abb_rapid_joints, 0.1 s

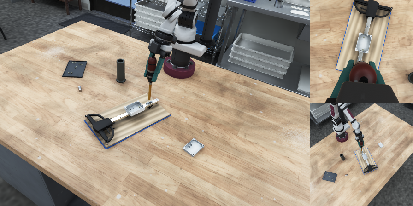R joints -8 8 130 -26 27 30, 363 22 929, 35 -8 -93, -22 -98 0, 32. Camera 1030 378 1448, -68 -33 -66, -50 86 8
MoveAbsJ [-8.4,7.8,130.0,-25.9,27.5,30.4], vmax, fine, tool0;
g_MoveTo 31.9;

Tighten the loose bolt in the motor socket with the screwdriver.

MoveAbsJ [-9.4,7.2,128.9,-25.9,29.6,30.1], vmax, fine, tool0;
g_MoveTo 0.1;
